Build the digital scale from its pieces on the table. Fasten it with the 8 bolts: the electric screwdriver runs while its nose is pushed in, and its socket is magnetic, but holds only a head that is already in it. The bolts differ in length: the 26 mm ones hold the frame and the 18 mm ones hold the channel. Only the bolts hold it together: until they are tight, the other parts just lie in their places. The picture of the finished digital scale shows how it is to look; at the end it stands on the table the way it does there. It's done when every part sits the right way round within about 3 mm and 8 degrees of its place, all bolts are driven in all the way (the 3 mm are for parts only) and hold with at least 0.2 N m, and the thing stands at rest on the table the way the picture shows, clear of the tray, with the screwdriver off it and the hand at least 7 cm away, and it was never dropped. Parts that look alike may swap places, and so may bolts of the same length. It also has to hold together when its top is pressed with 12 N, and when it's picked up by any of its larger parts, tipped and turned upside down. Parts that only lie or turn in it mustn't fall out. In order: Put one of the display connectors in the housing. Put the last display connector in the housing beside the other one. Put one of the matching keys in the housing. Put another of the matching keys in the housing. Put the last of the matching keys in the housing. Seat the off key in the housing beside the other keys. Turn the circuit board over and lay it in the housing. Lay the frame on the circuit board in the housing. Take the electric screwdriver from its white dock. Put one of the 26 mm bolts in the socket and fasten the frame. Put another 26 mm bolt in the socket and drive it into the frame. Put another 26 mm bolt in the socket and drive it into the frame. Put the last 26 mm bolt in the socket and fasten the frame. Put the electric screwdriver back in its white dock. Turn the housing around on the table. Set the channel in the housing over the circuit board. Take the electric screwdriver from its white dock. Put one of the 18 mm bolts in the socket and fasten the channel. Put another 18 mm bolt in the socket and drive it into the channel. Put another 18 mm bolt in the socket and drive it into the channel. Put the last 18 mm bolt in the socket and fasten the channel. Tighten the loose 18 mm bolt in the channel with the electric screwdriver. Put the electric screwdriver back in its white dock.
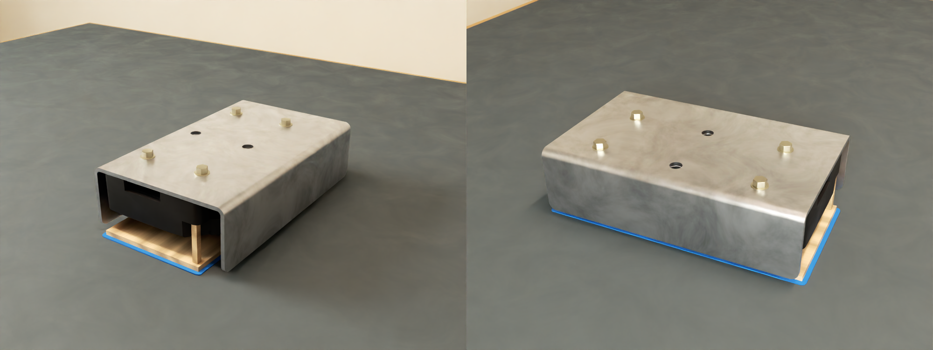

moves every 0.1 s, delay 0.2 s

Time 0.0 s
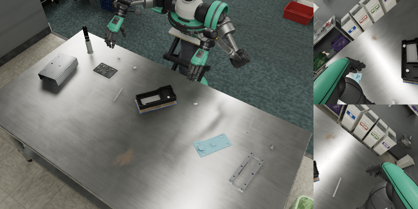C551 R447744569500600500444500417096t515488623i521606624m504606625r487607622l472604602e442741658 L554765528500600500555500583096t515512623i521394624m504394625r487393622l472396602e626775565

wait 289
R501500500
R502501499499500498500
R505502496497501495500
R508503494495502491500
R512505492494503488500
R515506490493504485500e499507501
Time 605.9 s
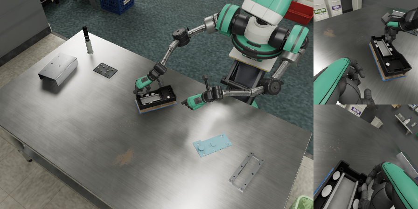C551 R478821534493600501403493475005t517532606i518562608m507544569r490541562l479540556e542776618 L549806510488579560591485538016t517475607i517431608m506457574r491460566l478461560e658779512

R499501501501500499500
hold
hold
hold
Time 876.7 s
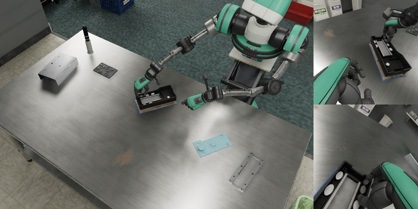C551 R478821533500600500405500468014t515526624i515567625m506543574r490540566l478539559e548787611 L550806510488579560591485538016t517475607i517431608m506457574r491460566l478461560e658779512

hold
Ri500502500
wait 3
Rt500501500i499500500
Rt500504499i500497499m500500498r500500498l501500499
Rm500500497l501500498
Rm500500497r500500497l500500497
R501499500t500501500m500500497
Rr500501498
hold
Rl500501499
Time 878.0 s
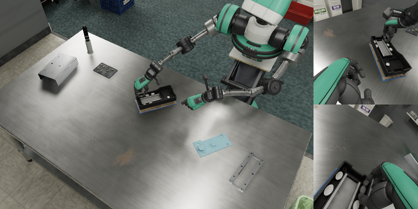C551 R478821533500600500405500468010t515529624i515564624m506544570r490540563l479539556e548787611 L549806510488579560591485538016t517475607i517431608m506457574r491460566l478461560e658779512

Ri500499500
hold
hold
Rt500501500
hold
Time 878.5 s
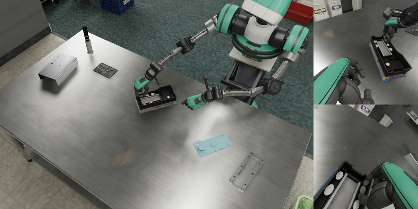C551 R478821533500600500405500468010t515529624i515564625m506544570r490541562l478540555e548787611 L550806510488579560591485538016t517475607i517431608m506457574r491460566l478461560e658779512

hold
Ri500499500
Rt500501500
hold
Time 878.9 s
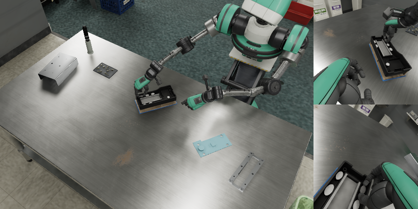C551 R478821533500600500405500468009t515530624i515564625m506544569r490541562l478540555e548787611 L550806510488579560591485538016t517475607i517431608m506457574r491460566l478461560e658779512

Ri500498500
Rt500502500
hold
Ri500497500
hold
Rt500502499
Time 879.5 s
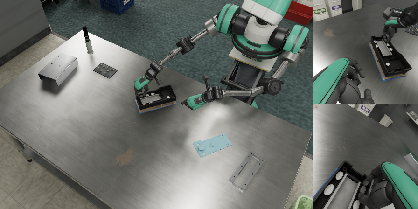C551 R478821533500600500405500468009t515530624i515564625m506544569r490541562l478540555e548787611 L550806510488579560591485538016t517475607i517431608m506457574r491460566l478461560e658779512

Rt500503499i500496499
hold
Rt500503500
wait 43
Ri501496499
hold
hold
hold
hold
hold
hold
hold
hold
hold
hold
hold
hold
hold
hold
hold
hold
hold
hold
Rt501502499
hold
Ri500497499
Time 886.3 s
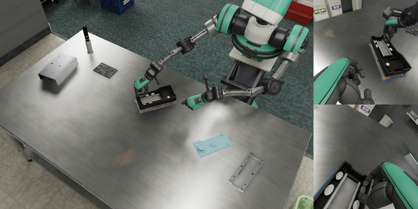C551 R478820533500600500405500468007t515531624i516563625m506544569r490541562l478540555e548787611 L550806510488579560591485538016t517475607i517431608m506457574r491460566l478461560e658779512

hold
hold
R500499500
R500498500
R500498500
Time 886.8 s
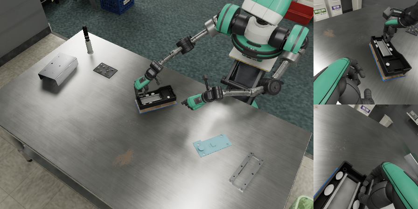C551 R478820533500600500405500468008t516531624i516563625m506544569r490541562l478540555e548786611 L550806510488579560591485538016t517475607i517431608m506457574r491460566l478461560e658779512

hold
R501498500t500502500
hold
hold
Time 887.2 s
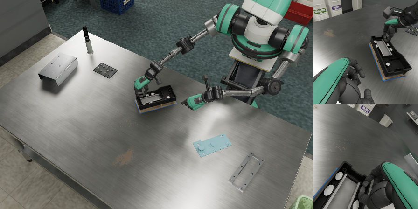C551 R478820533500600500405500468006t516532624i516562625m506544569r490541562l478540555e548786611 L549806510488579560591485538016t517475607i517431608m506457574r491460566l478461560e658779512

R500499501
hold
R500499500
hold
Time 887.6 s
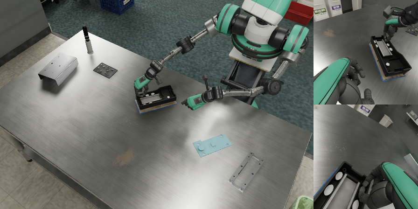C551 R478820533500600500405500468004t516533624i516561625m506544569r490541562l478540555e548786611 L549806510488579560591485538016t517475607i517431608m506457574r491460566l478461560e658779512

Ri500499500
hold
hold
Rt500501500
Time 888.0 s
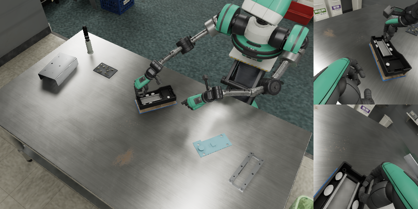C551 R478820533500600500405500468004t516533624i516561625m506544569r490541562l478540555e548786611 L550806510488579560591485538016t517475607i517431608m506457574r491460566l478461560e658779512

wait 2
Ri500498500
hold
Rt499501500
hold
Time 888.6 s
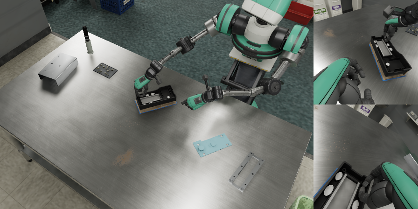C551 R478820533500600500405500468003t516534624i516561625m506544569r490541562l478540555e548786611 L550806510488579560591485538016t517475607i517431608m506457574r491460566l478461560e658779512

R501500501t500501500i500498500
Rt500501500
Rt500501500
Rt500502500i500497499
